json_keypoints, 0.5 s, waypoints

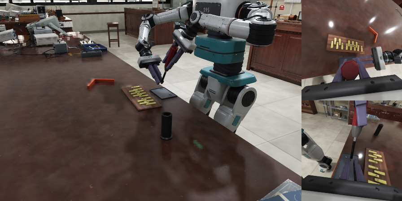R 403 -25 69, -6 78 -62, 100 9 1, 14. L 403 52 186, 35 -42 -84, 8 -88 48, 33. Base. Camera 973 1037 489, -40 -82 -40, -90 44 0
{"right": {"points": [410.4, -118.6, 143.3, 386.0, -26.3, 68.7, 419.4, -23.4, 68.9]}, "left": {"points": [361.4, 102.8, 286.1, 405.3, 28.5, 198.4, 401.2, 75.3, 173.1]}, "base": [0.0, 0.0, 0.000]}

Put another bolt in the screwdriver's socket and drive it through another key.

{"right": {"points": [428.3, -122.2, 147.9, 400.4, -29.3, 74.3, 440.9, -26.0, 74.4]}, "left": {"points": [396.9, 99.6, 308.9, 438.7, 52.3, 206.4, 437.1, 70.9, 199.1]}, "base": [0.0, 0.1, 0.000]}
